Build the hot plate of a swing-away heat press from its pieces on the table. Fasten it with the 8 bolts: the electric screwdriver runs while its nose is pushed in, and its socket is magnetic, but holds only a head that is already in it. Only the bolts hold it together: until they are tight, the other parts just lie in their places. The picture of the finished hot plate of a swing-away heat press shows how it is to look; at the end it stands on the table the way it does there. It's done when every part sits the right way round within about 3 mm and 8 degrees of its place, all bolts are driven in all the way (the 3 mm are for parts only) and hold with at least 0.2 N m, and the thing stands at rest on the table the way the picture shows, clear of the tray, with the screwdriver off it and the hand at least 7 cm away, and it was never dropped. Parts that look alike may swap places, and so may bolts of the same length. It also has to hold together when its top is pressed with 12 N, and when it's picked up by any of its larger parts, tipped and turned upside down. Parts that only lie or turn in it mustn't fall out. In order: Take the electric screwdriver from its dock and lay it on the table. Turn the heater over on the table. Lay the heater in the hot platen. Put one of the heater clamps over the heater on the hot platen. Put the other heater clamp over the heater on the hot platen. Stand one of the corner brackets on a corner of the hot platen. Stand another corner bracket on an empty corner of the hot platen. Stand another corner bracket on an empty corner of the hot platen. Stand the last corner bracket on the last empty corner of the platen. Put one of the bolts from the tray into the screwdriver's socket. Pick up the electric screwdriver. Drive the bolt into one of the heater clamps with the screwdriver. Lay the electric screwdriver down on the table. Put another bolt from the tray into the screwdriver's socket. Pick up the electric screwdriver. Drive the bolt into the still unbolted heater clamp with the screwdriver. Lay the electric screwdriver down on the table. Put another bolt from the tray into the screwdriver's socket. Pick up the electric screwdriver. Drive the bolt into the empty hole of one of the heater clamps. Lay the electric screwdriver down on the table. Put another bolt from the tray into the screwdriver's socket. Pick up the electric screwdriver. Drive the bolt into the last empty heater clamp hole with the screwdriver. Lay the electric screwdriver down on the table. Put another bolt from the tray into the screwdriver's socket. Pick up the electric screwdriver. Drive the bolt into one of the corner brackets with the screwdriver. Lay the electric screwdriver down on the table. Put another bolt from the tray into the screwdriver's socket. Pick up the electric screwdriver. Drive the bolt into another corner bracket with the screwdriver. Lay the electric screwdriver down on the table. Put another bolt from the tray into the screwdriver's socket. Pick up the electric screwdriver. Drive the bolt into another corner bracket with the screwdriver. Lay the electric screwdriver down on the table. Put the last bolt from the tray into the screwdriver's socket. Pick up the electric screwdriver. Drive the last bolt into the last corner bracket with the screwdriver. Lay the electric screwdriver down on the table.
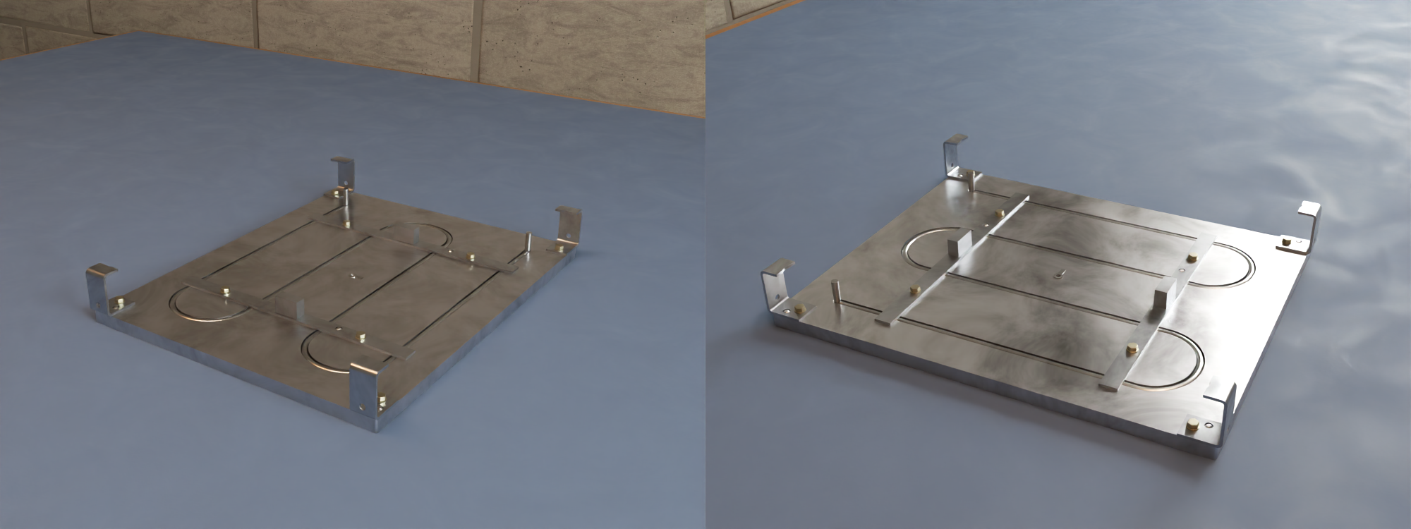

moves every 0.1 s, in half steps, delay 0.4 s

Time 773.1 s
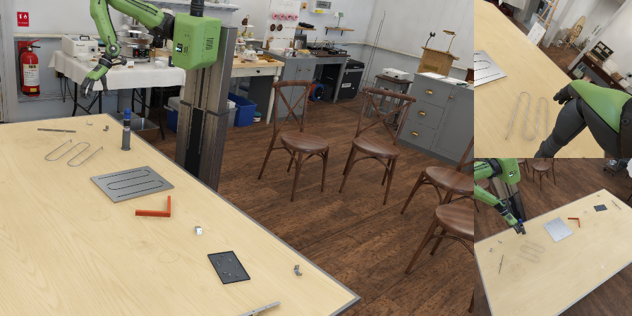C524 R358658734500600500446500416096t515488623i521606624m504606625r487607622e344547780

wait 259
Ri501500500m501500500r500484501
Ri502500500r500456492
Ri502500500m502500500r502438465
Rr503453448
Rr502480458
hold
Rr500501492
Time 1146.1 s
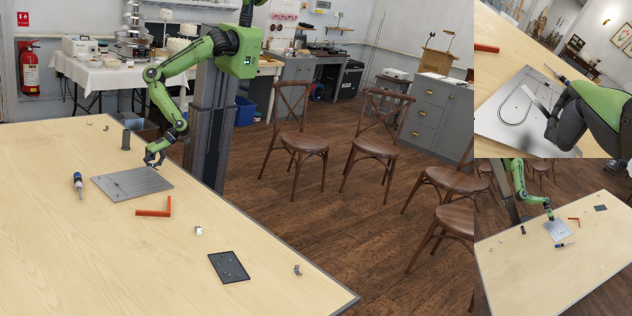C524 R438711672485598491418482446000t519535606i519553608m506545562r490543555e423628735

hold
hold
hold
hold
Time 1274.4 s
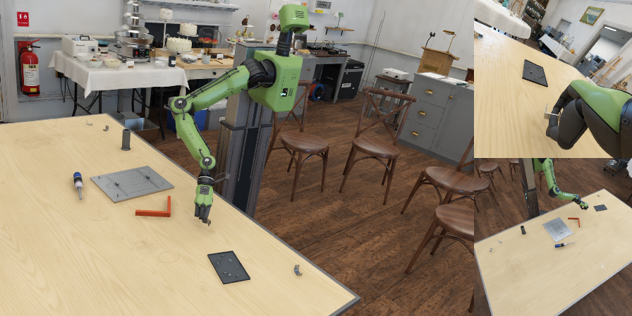C524 R503717582500597478499478403000t518540606i519551607m507545563r490543556e465640669

R500498498495470517500
R501498496493470517500
R501498496493468517500
R501498496493468517500
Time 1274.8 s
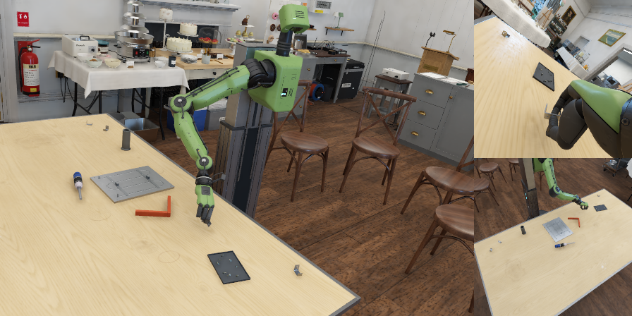C524 R502717582492596474524477406000t518540606i519551607m507545563r490543556e464638668

R501498496491468517500
R501498494491468517500
R501498496489470516500
R501498496489470516500
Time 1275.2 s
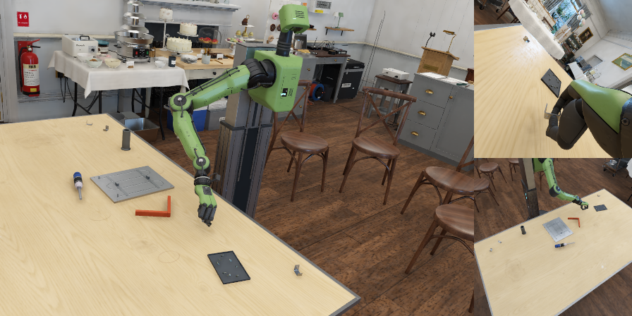C524 R502717580487594468548478415000t518540606i519551607m507545563r490543556e464636668

R499498496487470516500
R499498496485468514500
R501500496485470514500
R501502496483470513500
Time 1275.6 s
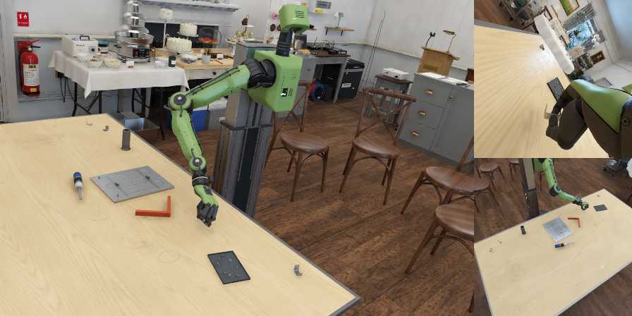C524 R502716579484589458568480430000t518540606i519551607m507545563r490543556e464636667

R500502498482470511500
R500504500482470511500
R498506500480472511500
R498506500478474510500
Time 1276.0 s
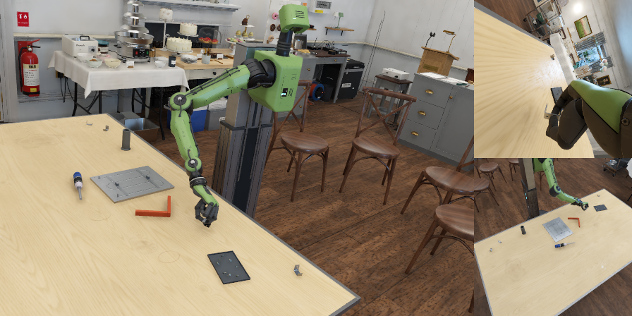C524 R502716577485583446584482449000t518540606i519551607m507545563r490543556e464636668

R498506502478476508500
R500506502483482507500
R500506502485486506500
R500504502487488504500
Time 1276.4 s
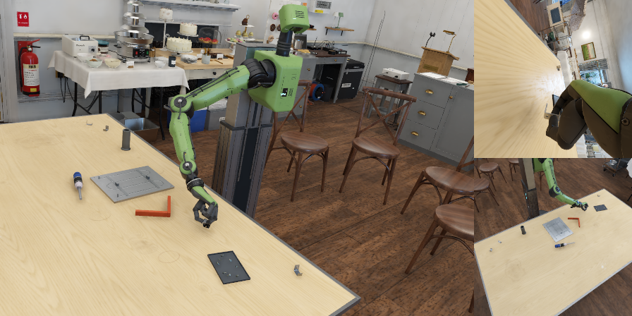C524 R502716577491574433594484470000t518540606i519551607m507545563r490543556e465639669

R499504504489490504500
hold
hold
hold
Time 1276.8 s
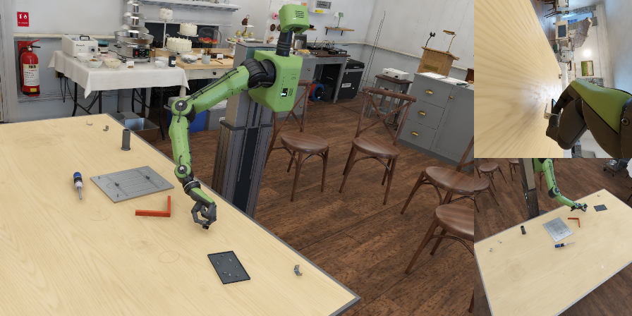C524 R502717576497563423598487486000t518540606i519551607m507545563r490543556e467643671

hold
hold
hold
hold
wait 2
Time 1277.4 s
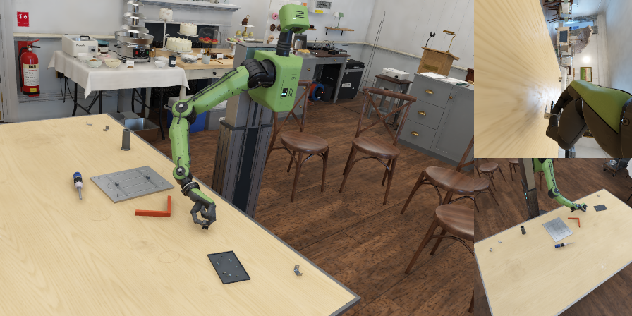C524 R502717577499560420599488490000t518540606i519551607m507545563r490543556e467644671

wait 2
R500504500499500496500
R498510500498502489500
R498516500498504487500
R502514498498504487500
R504512503497504491500
R501510506499500496500
R499508508
R499502504500500502500
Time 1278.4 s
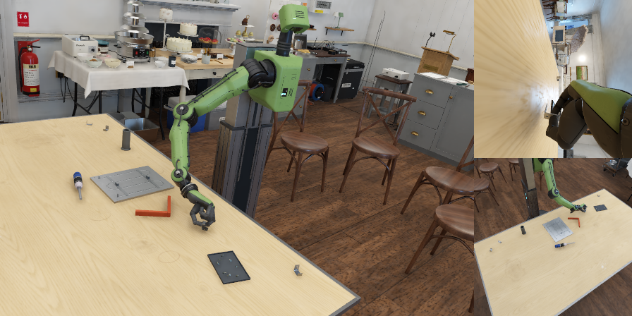C524 R502719577502559419598482489000t518540606i519551607m507545563r490543556e469648672

R500500502
hold
hold
hold
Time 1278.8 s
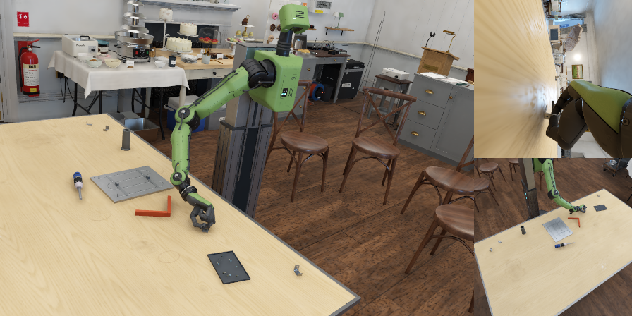C524 R502721577503558418597478489000t518540606i519551607m507545563r490543556e471651673

Rt501505497i501494497
Rt500502499i500498499
Rt500499500i500501500
Rt500498500i500502500
Rt500497500i500503500
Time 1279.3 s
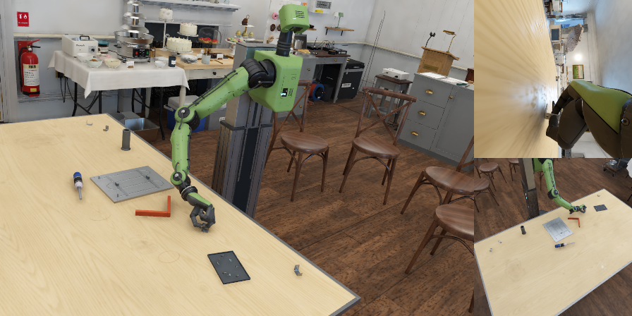C524 R502721578503558418597479488000t518540606i519551607m507545563r490543556e471650673

Rt500495502i499505500m500500501
Rt500495500i499507500m500499505r500498504
Rt500499500i499505500m500498507r500499505
Rm500498507r500499505
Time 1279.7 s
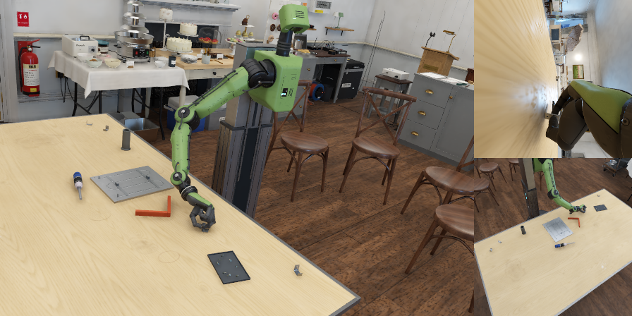C524 R502721578503558418597479488000t518538606i519553608m507545563r490543556e471650673

Rt500501500m500500503r500499505
Rt500495500i500505500m500500502r500499505
Rt499487501i498513500m500500502r500499504
Rt499487500i499513500
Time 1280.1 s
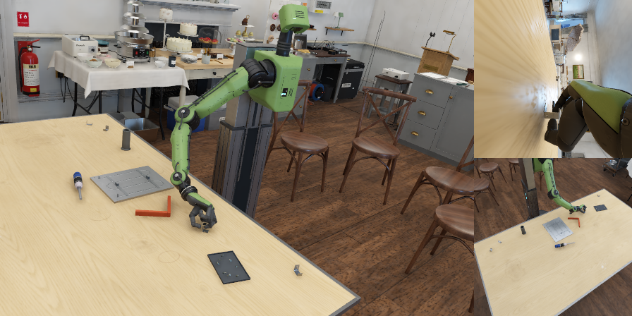C524 R502721578503558418597479488003t518534606i518560608m507543568r490542560e471650673

Rt499490500i499509500m499501503
hold
hold
hold
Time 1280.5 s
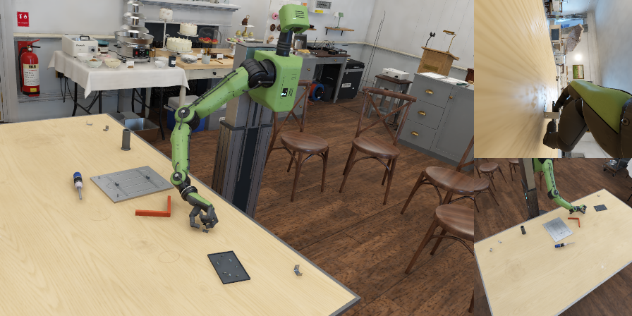C524 R502721578503558418597479488015t517526607i517568608m507543572r490541565e471650673

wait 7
R500498500500500500500
R498490500502498500500
R498480498502496500500
R497470493504494499500
R498468489504494499500
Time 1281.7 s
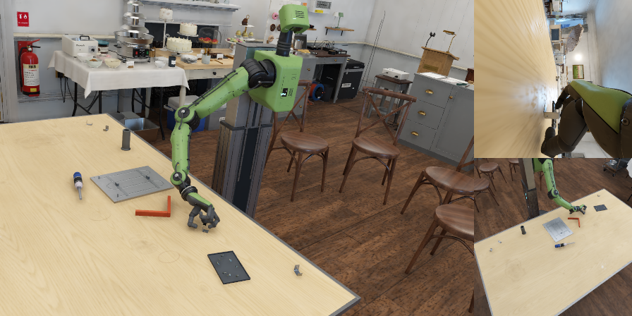C524 R502721578503558418597479488025t517519607i517574608m506544574r490541566e471650673

R498470489502494500500
R500478490502496500500
R499488494
hold
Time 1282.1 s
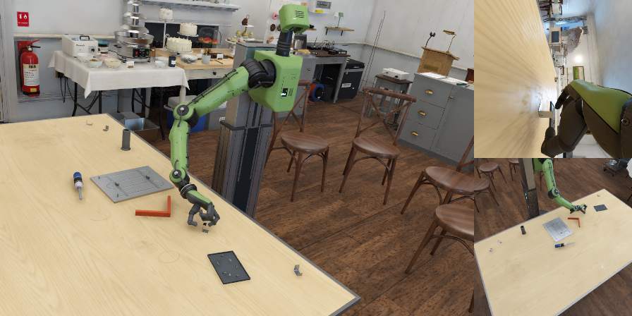C524 R501718577505559420597479491025t517519607i517574608m506544574r490541566e469647672

hold
hold
hold
hold
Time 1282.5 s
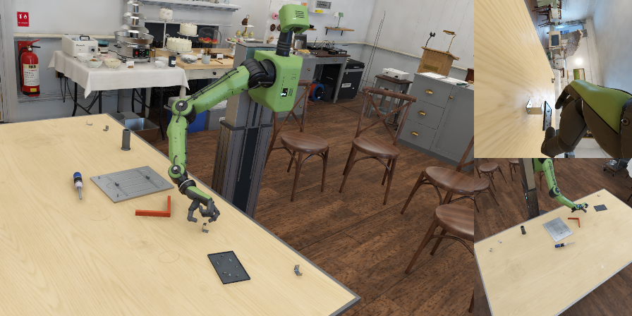C524 R501713575507561421598479493025t517519607i517574608m506544574r490541566e467642669

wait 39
R500494500
R500482500
R500464500e500466500
R502454502e500454500
R502452502e500454502
R500462502
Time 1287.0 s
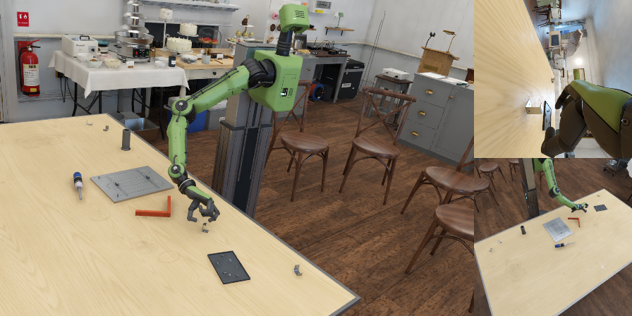C524 R501712575507561421598479493025t517519607i517574608m506544574r490541566e467642669

R500478500
R500494500
hold
hold
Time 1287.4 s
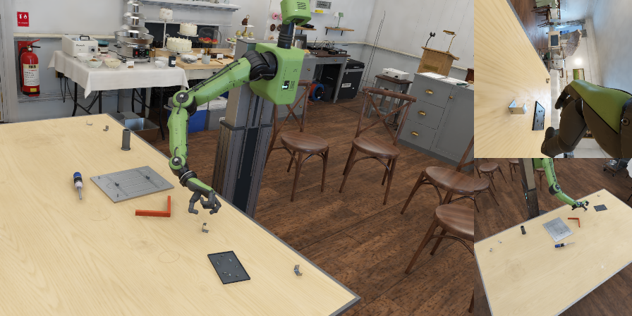C524 R501703575507561421598479493025t517519607i517574608m506544574r490541566e467634669

hold
hold
hold
R493502505502500500500
R481506517508500501500
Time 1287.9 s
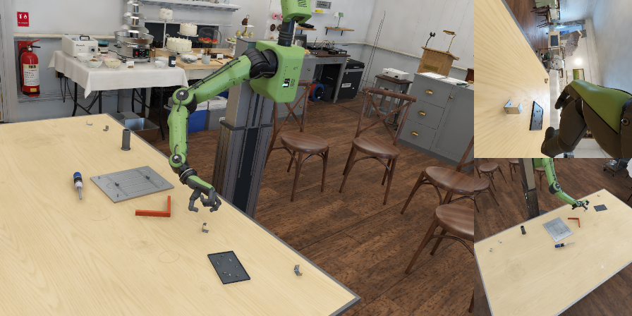C524 R501702575508561421598479493025t517519607i517574608m506544574r490541566e467631669

R462512530518502501500
R449514540528502503500
R441518547532504503500
R441520551532508503500
R447522548528510503500
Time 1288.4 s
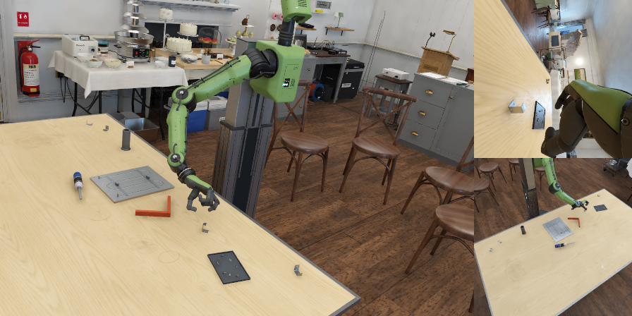C524 R499703577507564423598480492025t517519607i517574608m506544574r490541566e466630669

R460520542522508502500
R477516528514506500500
hold
hold
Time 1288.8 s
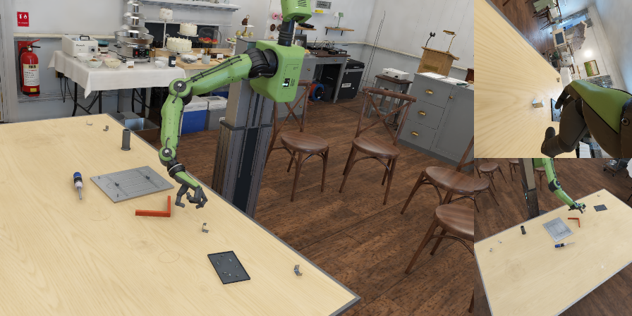C524 R486708588503579439597484484025t517519607i517574608m506544574r490541566e462622669

hold
hold
hold
B503500502
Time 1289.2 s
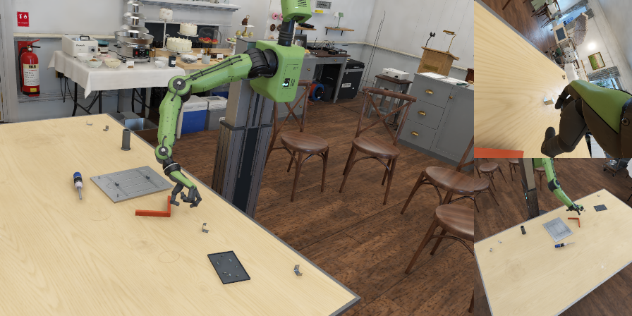C524 R482711593501584446597486480025t517519607i517574608m506544574r490541566e460620670

R506498499 B514500509
R521494494500498500500 B528500519
R537492486498496502500 B537501525
R537492486 B535501525
R515496496 B522500515
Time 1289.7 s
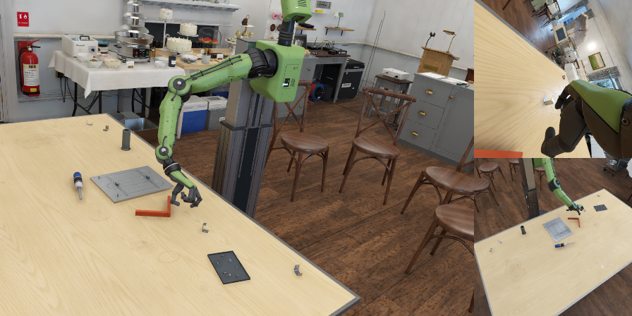C524 R483710592501584446597486480025t517519607i517574608m506544574r490541566e461619669

R482500511500502500500
R458506517500504498500
R463506512
R484506501502502500500
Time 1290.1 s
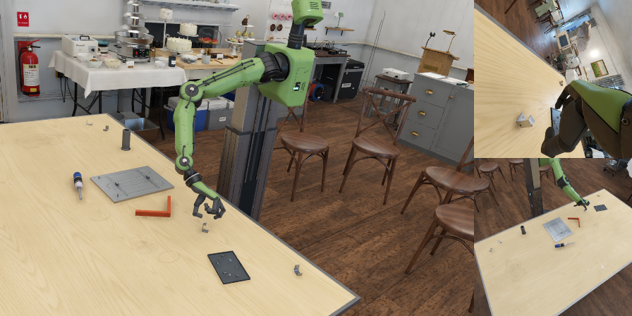C524 R508709574505584445598486489025t517519607i517574608m506544574r490541566e473619652

hold
hold
hold
hold
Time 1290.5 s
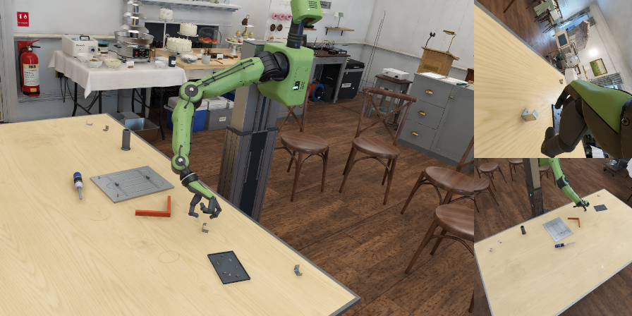C524 R502710576505584445598485487025t517519607i517574608m506544574r490541566e475619651

hold
hold
hold
hold
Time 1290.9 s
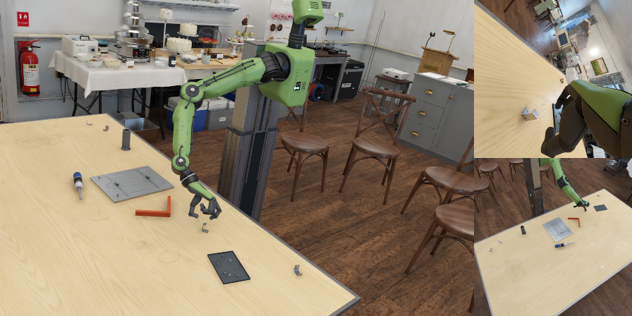C524 R502710576504584446598486486025t517519607i517574608m506544574r490541566e475619651

hold
hold
hold
hold
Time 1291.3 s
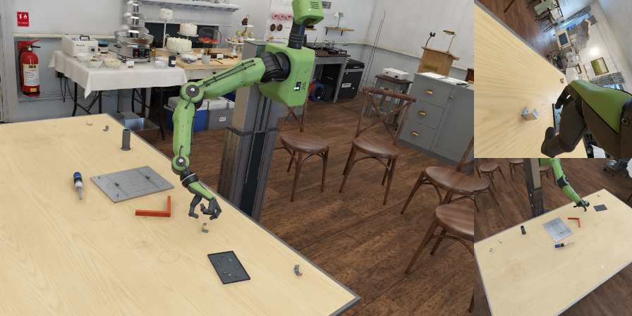C524 R502710576504584446598486486025t517519607i517574608m506544574r490541566e475619651

hold
hold
hold
hold
hold
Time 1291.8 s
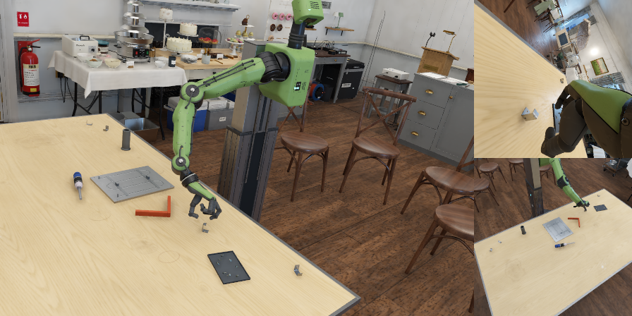C524 R502710576504584446598486486025t517519607i517574608m506544574r490541566e475619651

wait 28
R500504502
R499510508500502500500
R500520514498504502500
R505528517494506501500
R507530515490506498500
R505528509488506500500
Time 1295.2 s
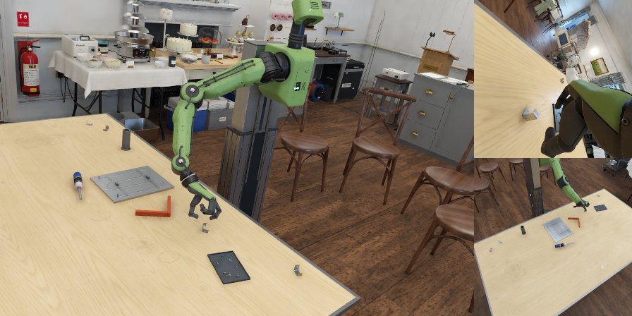C524 R502711576504584446598486486025t517519607i517574608m506544574r490541566e475619651

R500524502490504500500
R498520498491504503500
R500514498
R500506498498502502500
